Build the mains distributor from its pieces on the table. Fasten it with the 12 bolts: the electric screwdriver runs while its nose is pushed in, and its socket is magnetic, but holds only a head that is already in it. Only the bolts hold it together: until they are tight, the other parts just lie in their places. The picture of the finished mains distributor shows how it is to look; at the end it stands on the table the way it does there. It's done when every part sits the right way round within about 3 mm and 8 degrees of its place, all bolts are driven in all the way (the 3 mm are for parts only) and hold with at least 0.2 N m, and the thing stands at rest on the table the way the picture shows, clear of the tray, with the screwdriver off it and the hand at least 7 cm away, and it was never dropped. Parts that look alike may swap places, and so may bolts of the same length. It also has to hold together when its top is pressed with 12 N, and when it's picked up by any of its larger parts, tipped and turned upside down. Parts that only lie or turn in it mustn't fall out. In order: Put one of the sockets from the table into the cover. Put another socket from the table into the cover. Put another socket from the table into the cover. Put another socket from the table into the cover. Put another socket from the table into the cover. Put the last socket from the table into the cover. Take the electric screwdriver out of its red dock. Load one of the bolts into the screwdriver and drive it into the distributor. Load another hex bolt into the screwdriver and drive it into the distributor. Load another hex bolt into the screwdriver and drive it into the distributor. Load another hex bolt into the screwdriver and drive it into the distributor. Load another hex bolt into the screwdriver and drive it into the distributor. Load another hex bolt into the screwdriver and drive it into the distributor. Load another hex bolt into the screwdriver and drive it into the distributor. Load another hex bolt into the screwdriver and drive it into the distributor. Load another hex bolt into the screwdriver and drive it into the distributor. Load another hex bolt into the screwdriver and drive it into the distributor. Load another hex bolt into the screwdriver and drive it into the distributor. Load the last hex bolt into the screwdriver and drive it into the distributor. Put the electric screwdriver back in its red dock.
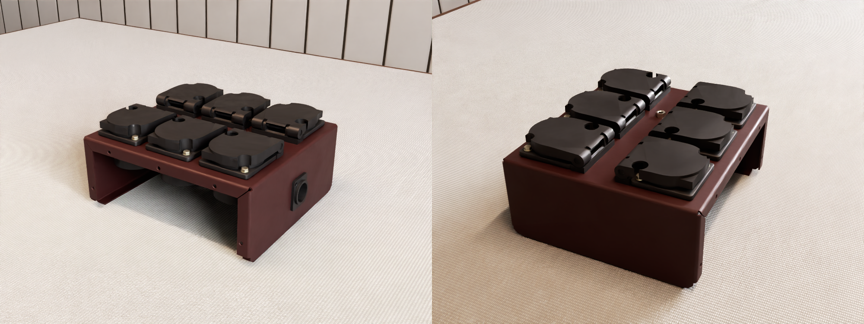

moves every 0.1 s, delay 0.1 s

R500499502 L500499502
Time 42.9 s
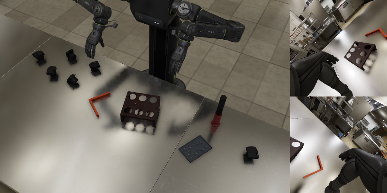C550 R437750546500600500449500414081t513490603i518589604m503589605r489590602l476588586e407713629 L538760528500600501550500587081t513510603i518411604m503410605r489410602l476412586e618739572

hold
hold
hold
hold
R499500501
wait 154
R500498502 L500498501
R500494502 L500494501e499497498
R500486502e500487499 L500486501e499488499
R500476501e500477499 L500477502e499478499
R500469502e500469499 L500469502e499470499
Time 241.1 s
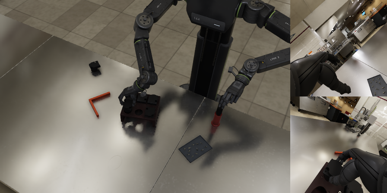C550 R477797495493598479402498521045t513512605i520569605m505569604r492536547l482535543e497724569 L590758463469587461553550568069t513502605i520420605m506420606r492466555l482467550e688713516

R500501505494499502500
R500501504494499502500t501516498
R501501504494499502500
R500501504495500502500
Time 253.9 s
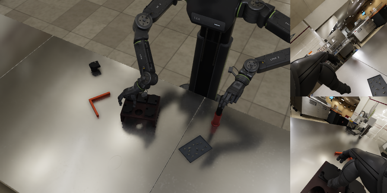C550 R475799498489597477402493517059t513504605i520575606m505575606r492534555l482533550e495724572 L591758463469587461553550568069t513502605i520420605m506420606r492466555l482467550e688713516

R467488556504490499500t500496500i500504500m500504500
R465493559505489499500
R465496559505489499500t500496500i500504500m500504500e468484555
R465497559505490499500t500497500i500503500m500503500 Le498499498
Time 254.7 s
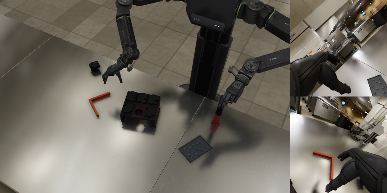C550 R453793534495599485400494493078t513494605i520585606m505584606r492534555l482533550e472711607 L590758463469587461553550568069t513502605i520420605m506420606r492466556l482467550e688714516

R465501560505489500500
R466501559504489500500
R467500558504490500500
R468500558504490499500e506504555
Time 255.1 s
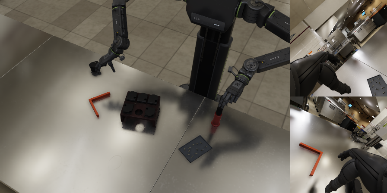C550 R442793553497599490402495480081t513493604i520586605m505587606r492534555l482533550e469712628 L590758464469587461554550568069t513502605i520420605m506420606r492466556l482467550e688713516

R468501558505490500500
R467502558505489500500
R466502558504489500500
R466504558504490500500
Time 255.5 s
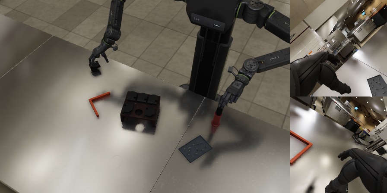C550 R431794573499600495405498468081t513492604i520587605m505587606r492534555l482533550e472713646 L590758464469587461554550568069t513502605i520420605m506420606r492466556l482467550e688714516

R471512551504491500500
R476520541503493500500
R485524526502495500500
R492523513
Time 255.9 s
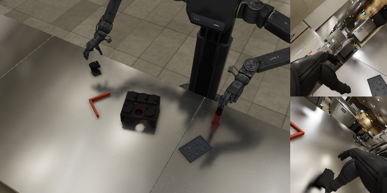C550 R420797590500600499409500458081t513492604i520587605m505587606r492534555l482533550e475714656 L590758464469587461554550568069t513502605i520420605m506420606r492466556l482467550e688714516

R498516505
hold
hold
hold
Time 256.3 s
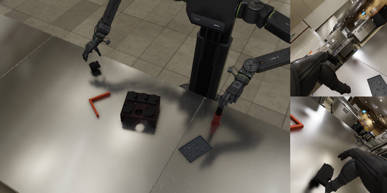C550 R418804593500600500410500456081t513492604i520587605m505587606r492534555l482533550e474715653 L590758463469587461554550568069t513502605i520420605m506420606r492466556l482467550e688714516

hold
hold
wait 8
R501506500
R501515499
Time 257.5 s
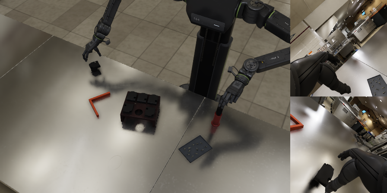C550 R418804593500600500410500456081t513492604i520587605m505587606r492534555l482533550e474715653 L590758464469587461554550568069t513502605i520420605m506420606r492466556l482467550e688714516

R502525498
R502531497500499500500
R503531498
R503526499
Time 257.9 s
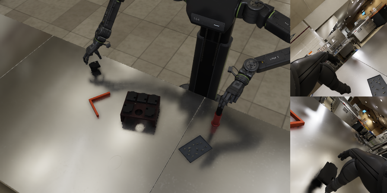C550 R418811593500600500410500456081t513492604i520587605m505587606r492534555l482533550e473717649 L590758464469587461554550568069t513502605i520420605m506420606r492466556l482467550e688714516

R503517500
hold
hold
hold
